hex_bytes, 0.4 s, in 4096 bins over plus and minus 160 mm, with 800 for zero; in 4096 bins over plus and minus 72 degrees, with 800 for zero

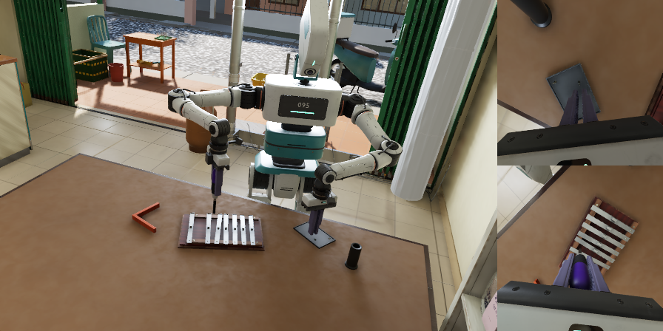R -56 782 1276, 0 100 -1, 39 0 -92, 30. L 340 912 1233, 0 100 0, -93 0 -37, 10. Base. Camera 1703, 4 46 89, 100 -9 0

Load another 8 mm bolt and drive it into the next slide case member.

92A8148F6800800800D66800800800800800800ECF800800800
